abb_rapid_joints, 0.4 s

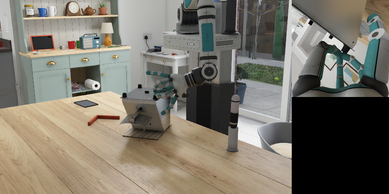R joints -59 60 103 -77 72 88, 492 271 216, 74 -58 -35, 67 70 25, 1, tips 0 -8 132, 95 -31 141, 6 7 132, -6 5 132, -96 -31 142. Torso joints 835. Base. Camera 1339 1481 571, -54 -81 -24, -83 56 -2
MoveAbsJ [-59.2,60.5,102.6,-76.7,72.2,88.0], vmax, fine, tool0;
g_MoveTo 0.8;
Set_thumb [0.0,-8.2,131.9];
Set_index [95.2,-30.6,141.4];
Set_middle [5.6,7.1,132.2];
Set_ring [-5.8,5.5,131.7];
Set_little [-95.7,-31.2,142.1];
Set_torso [834.9];
Set_base [0.0,0.0,0.0];

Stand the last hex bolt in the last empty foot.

g_MoveTo 3.7;
Set_thumb [0.0,-10.3,132.2];
Set_index [96.0,-31.1,141.0];
Set_middle [6.6,8.2,132.3];
Set_ring [-7.0,6.5,132.0];
Set_little [-95.6,-31.2,142.1];
Set_base [-0.2,0.0,0.0];
